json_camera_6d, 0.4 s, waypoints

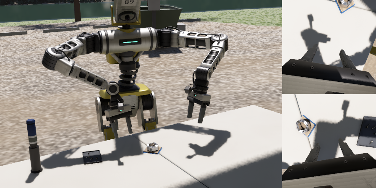R -79 177 1567, 22 97 11, -85 25 -46, 61. L 247 110 1597, -15 97 18, -46 -23 86, 72. Base. Camera 1435, -3 -96 -27
{"right": {"position": [-0.079, 0.177, 1.567], "rotation": [0.475, -0.003, -0.880, -0.852, 0.247, -0.461], "gripper": 0.061}, "left": {"position": [0.247, 0.110, 1.597], "rotation": [-0.876, -0.051, -0.479, -0.456, -0.231, 0.859], "gripper": 0.072}, "base": [0.000, 0.000, 0.000]}

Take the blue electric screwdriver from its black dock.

{"right": {"position": [-0.193, 0.156, 1.579], "rotation": [0.444, -0.296, -0.845, -0.789, 0.318, -0.526], "gripper": 0.061}, "left": {"position": [0.247, 0.110, 1.597], "rotation": [-0.876, -0.050, -0.479, -0.456, -0.231, 0.859], "gripper": 0.072}, "base": [0.000, 0.000, 0.000]}
